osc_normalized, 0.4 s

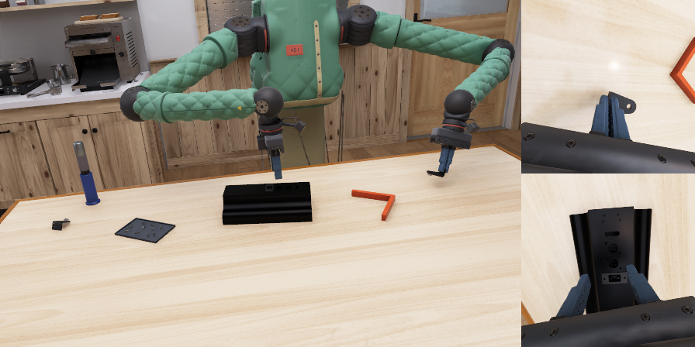R 718 -217 124, 1 5 -100, 100 -2 1, 56. L 705 314 59, 29 -32 -90, -13 -95 29, 3. Base. Camera 1909 -367 635, -92 8 -39, 12 99 -8

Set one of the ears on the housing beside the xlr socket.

[-0.085, 0.390, 0.250, 0.228, -0.088, 0.623, 0.44, -0.031, -0.472, 0.221, -0.330, 0.123, -0.026, 1.00, 0.000, 0.000, 0.000]
